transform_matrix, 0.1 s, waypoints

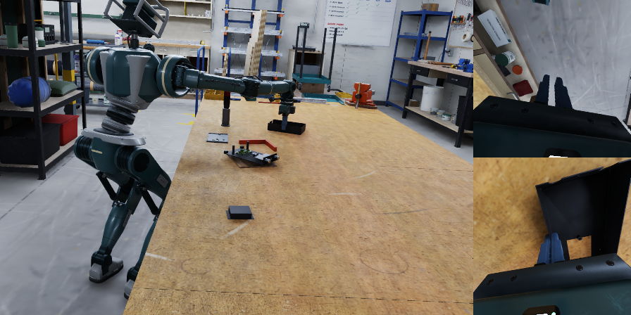R 530 -537 27, 0 1 -100, 99 16 0, 1. L 440 270 143, 0 0 -100, 0 100 0, 12. Base. Camera -1442 -1337 511, 84 45 -30, 49 -87 6
right matrix: -0.158 0.988 0.002 0.530 0.987 0.158 0.005 -0.537 0.005 0.003 -1.000 0.027; gripper: 0.001
left matrix: -1.000 -0.001 0.000 0.440 -0.001 1.000 0.000 0.270 0.000 0.000 -1.000 0.143; gripper: 0.012
base: 0.000 0.000 0.000

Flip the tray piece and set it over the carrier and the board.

right matrix: -0.150 0.989 -0.005 0.529 0.989 0.150 0.005 -0.537 0.005 -0.004 -1.000 0.042; gripper: 0.000
left matrix: -1.000 0.000 0.000 0.440 0.000 1.000 0.004 0.270 0.000 0.004 -1.000 0.159
